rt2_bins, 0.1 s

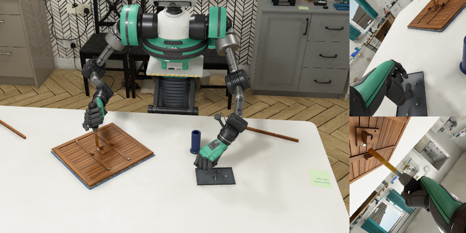R 602 -320 179, 75 -65 -4, 64 75 -14, 0, tips 35 65 102, 20 37 69, 5 35 70, -9 30 67, -21 29 65. L 654 178 34, 2 -4 -100, -52 85 -5, 6, tips 17 -32 107, 18 -62 108, 7 -44 74, -10 -40 66, -21 -39 60. Base. Camera 1854 163 1027, -84 -8 -53, -9 100 0

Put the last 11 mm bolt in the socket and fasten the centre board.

0 128 128 128 128 128 128 255 128 128 128 128 128 128 128 128 128 128 128 128 128 128 128 128 128 124 128 128 127 239 128 128 128 128 128 128 128 128 128 128 128 128 128 128 128 128 128 128
